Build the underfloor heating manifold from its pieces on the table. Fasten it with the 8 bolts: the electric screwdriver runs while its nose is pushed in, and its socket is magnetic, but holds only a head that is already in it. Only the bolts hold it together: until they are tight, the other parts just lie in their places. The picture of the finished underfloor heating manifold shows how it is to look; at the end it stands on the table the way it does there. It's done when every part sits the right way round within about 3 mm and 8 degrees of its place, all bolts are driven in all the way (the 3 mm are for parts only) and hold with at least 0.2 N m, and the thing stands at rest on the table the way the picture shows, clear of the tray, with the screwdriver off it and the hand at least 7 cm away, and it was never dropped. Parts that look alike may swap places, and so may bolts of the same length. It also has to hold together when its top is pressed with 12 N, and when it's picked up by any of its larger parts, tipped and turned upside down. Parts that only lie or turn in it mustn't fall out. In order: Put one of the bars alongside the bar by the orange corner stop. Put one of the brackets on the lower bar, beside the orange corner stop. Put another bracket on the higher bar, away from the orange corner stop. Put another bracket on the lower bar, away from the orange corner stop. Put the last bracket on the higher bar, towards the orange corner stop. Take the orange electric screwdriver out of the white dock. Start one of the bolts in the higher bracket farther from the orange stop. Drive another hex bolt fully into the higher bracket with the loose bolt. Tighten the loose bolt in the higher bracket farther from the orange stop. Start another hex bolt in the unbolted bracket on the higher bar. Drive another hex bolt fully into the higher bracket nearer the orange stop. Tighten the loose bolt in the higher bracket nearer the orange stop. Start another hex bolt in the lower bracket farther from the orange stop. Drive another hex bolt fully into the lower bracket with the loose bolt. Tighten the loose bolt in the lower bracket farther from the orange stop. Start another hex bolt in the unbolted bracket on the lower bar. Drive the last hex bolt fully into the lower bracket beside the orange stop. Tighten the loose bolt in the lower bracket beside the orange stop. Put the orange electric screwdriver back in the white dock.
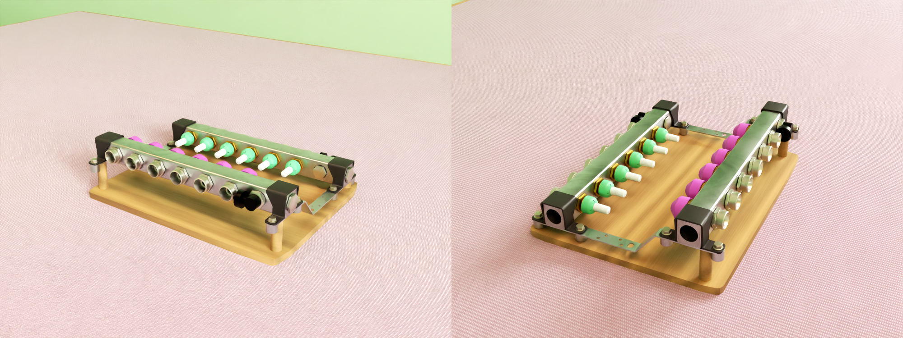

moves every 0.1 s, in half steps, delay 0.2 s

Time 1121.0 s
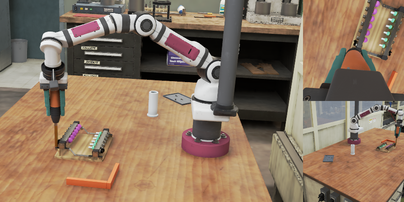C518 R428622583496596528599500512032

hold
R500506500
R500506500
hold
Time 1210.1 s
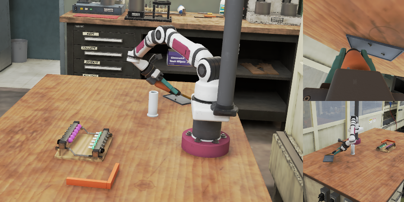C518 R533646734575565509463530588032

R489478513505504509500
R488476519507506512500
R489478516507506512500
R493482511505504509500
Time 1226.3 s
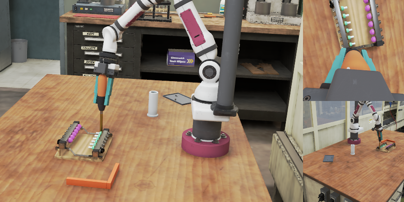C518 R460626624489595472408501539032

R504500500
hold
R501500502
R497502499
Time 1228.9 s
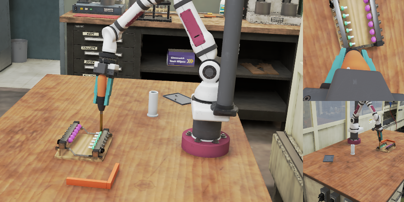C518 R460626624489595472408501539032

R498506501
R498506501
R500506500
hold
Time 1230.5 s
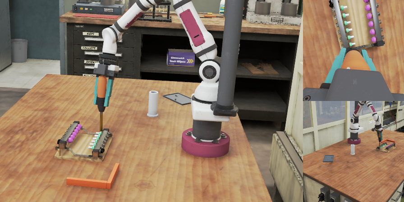C518 R460627624489595472408501539032

R500506500
hold
R500506500
hold
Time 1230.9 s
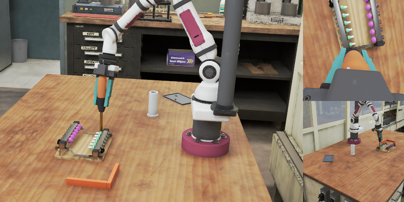C518 R460628624489595472408501539032

R500506500
hold
R500506500
R500506500
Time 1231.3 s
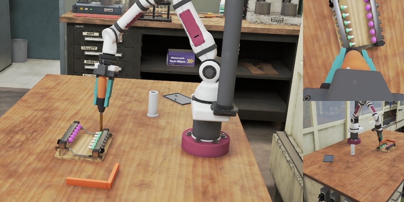C518 R460628624489595472408501539032

hold
hold
hold
hold
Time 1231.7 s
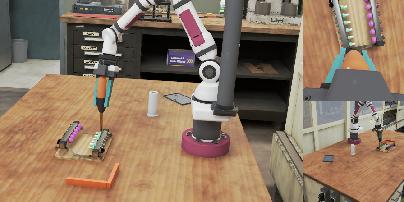C518 R460628624489595472408501539032

hold
hold
hold
hold
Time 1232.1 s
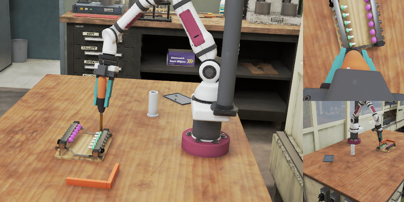C518 R460628624489595472408501539032

hold
hold
R500502500
R500498500
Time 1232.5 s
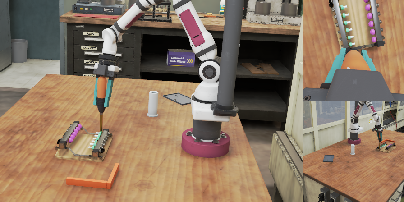C518 R460628624489595472408501539032

R500498500
R500500500
R500500500
hold
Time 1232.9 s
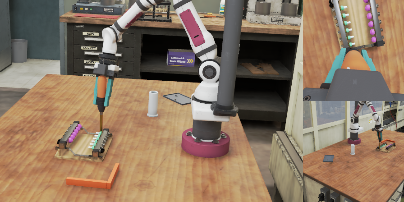C518 R460627624489595472408501539032

hold
hold
hold
hold
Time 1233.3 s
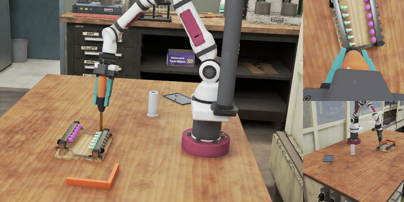C518 R460627624489595472408501539032

hold
hold
hold
R500500500500496500500
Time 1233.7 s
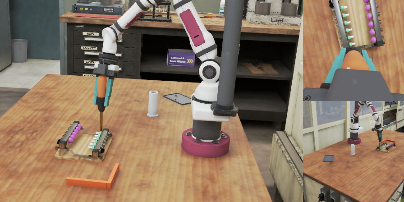C518 R460627624489595472408501539032

R500498500500492500500
R500496500500492500500
R500494500500494500500
R501492502500498500500
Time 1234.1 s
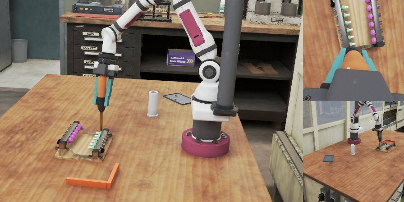C518 R460627624490595472406501535032

R501492502500502500500
R500492500500504500500
R499494498500504500500
hold
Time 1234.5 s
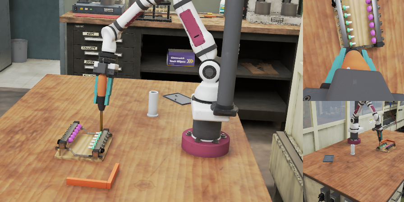C518 R460626624490595472406501535032

hold
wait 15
R500492500
R500486500
R500474500
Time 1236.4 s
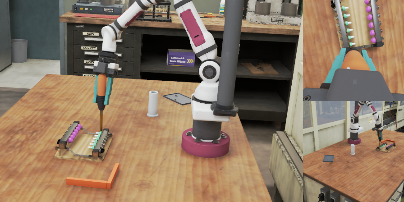C518 R460625624490595472407501536032

R504466500
R513468499
R524476497
R536490497
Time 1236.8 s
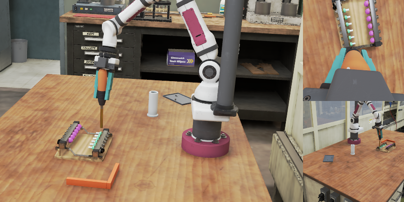C518 R461620624489595472407500536032

R540502497
R531512497
R521518499
R512522500
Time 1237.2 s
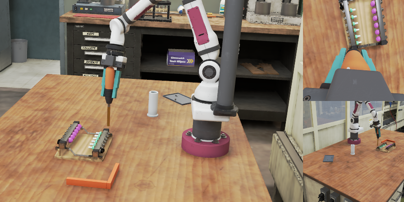C518 R468620623489595472407500536032

R506524499
R500520500
R500514500
R500508500
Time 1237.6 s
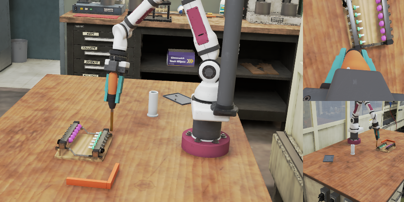C518 R469625623490595472407501536032

R500506500
R498506501
R500506500
R500508500
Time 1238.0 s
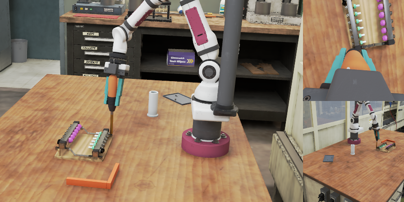C518 R469626623490595472407501536032

R500508500
R500510500
R500508500
R500508500
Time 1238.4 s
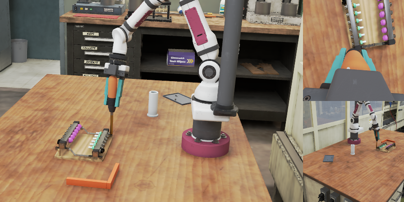C518 R469627623490595472407501536032

hold
hold
hold
hold
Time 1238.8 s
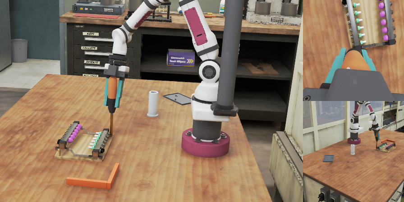C518 R469628623490595472407501536032

hold
R500506500
hold
R500506500
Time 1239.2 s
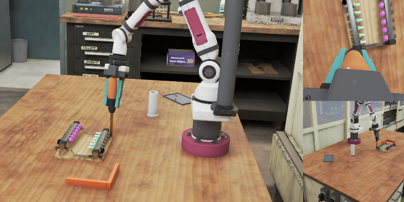C518 R469628623490595472407501536032

hold
hold
hold
hold
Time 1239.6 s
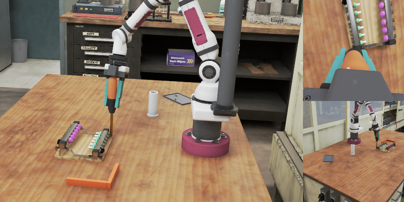C518 R469628623490595472407501536032

hold
hold
hold
hold
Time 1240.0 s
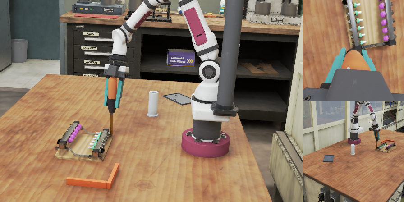C518 R469628623490595472407501536032

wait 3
R502502499
R502498499
R502498499
R500498500
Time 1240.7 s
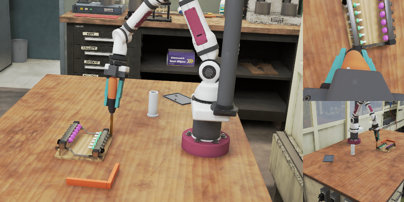C518 R469627623489595472407500536032

R500498500499498498500
R500498500499494498500
R500496500500492500500
R500494500500492500500
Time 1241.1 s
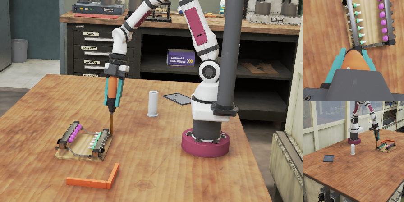C518 R469627623490595472406501534032

R500492500
R501492502500502500500
R501494502500504500500
R500494500500504500500
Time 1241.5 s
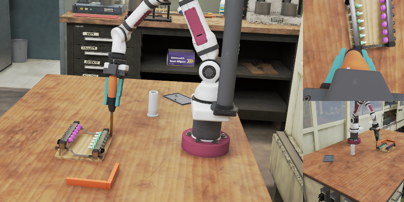C518 R469626623491595471405501532032

hold
hold
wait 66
R500494500
R500488500
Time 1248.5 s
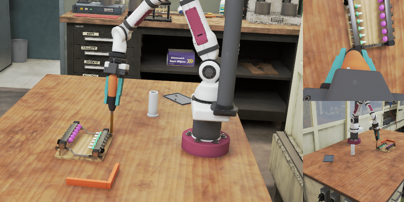C518 R469626623491595472406501533032

R499480503500502500500
R500470507500506500500
R500464519500514500500
R501466532500526500500
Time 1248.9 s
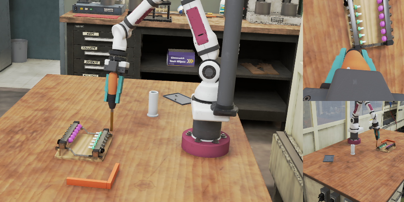C518 R469622624490595472406501535032

R503472550500540500500
R506480567500552500500
R510486578502560499500
R514490585502564499500
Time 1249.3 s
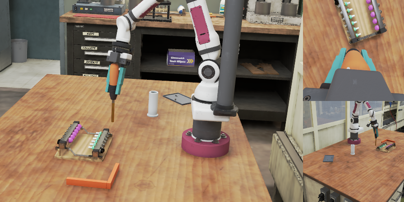C518 R470616633483595475419501558032

R516492587502566499500
R518496587502564499500
R523498587502564499500
R525498588502566499500
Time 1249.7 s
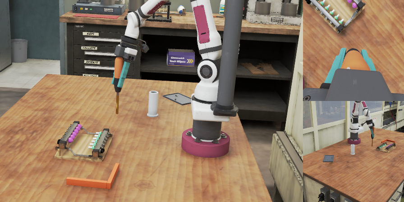C518 R473615651474595485452501588032

R529500590502566499500
R532502591502566499500
R535502589502566499500
R538502589502566499500
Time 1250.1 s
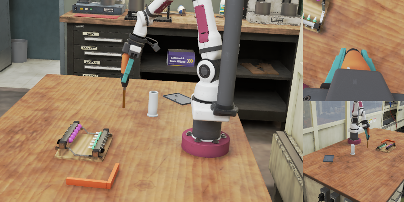C518 R478615669470595498497501600032

R542504592502566499500
R545504592502564499500
R546504591502564499500
R547504588502566499500
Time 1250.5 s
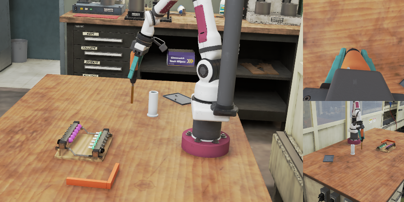C518 R486616687472595511542502591032

R549504585502566499500
R556504583502566499500
R559506581502566499500
R563508581502566499500
